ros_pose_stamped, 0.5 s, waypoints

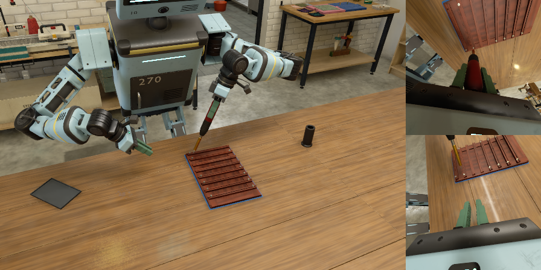R 389 -138 872, 6 71 -70, 100 -8 1, 14. L 380 113 975, -3 -39 -92, 84 -50 18, 30. Base. Camera 1350 -306 1604, -76 30 -57, 36 93 1
right_pose: {position: {x: 0.3888, y: -0.1376, z: 0.8719}, orientation: {x: -0.678, y: -0.626, z: -0.285, w: 0.259}}
right_gripper: {position: 0.0136}
left_pose: {position: {x: 0.3804, y: 0.1131, z: 0.9746}, orientation: {x: 0.860, y: 0.470, z: -0.109, w: 0.165}}
left_gripper: {position: 0.0304}
base: {forward: 0.0000, left: 0.0000, turn_left: 0.000}

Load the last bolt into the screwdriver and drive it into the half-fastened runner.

right_pose: {position: {x: 0.3882, y: -0.1389, z: 0.8728}, orientation: {x: -0.678, y: -0.626, z: -0.285, w: 0.260}}
left_pose: {position: {x: 0.3530, y: 0.1801, z: 0.9858}, orientation: {x: 0.866, y: 0.497, z: -0.027, w: 0.032}}
left_gripper: {position: 0.0003}
base: {forward: -0.0001, left: 0.0001, turn_left: 0.000}
